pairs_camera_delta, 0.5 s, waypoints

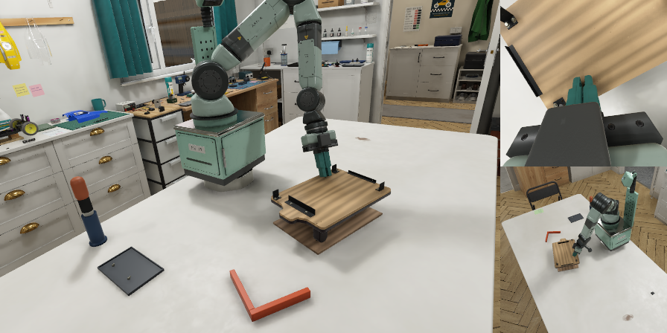R 228 19 921, 19 98 -1, -96 18 -21, 6. Camera 517, -8 -91 -41

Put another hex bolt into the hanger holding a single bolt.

position x=+0 y=+0 z=+1 rotation rx=+0.2 ry=-0.2 rz=+0.5 grip=+15
